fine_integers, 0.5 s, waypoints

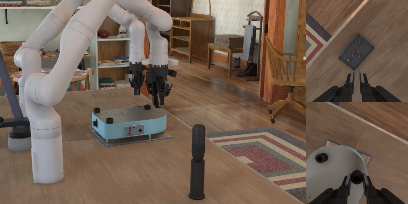R 533 -32 150, 0 1 -100, 43 -90 -1, 26. L 581 406 96, 0 0 -100, -71 -71 0, 12. Camera -65 -1671 565, 32 92 -24, 94 -33 1
53293,-3177,15003,-30596,-6837,-41,2583,58076,40566,9557,29014,-12047,5,1195

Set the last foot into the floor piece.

53222,-3218,12462,-30629,-6845,8,2311,58072,40568,9562,29006,-12042,20,1195
